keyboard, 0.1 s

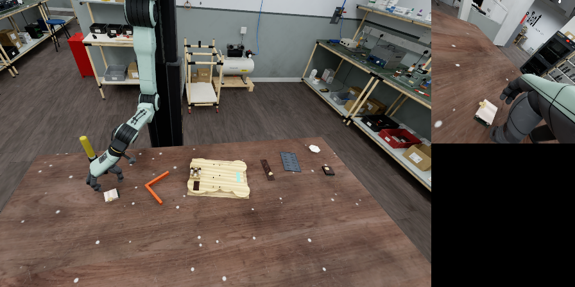R -408 763 516, -1 100 -1, -86 -2 -51, 67, tips 20 13 149, 31 99 150, 8 99 150, -14 49 80. Base. Camera 1592, 6 68 73, 100 -9 0

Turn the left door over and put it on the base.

> d1 f5 s4
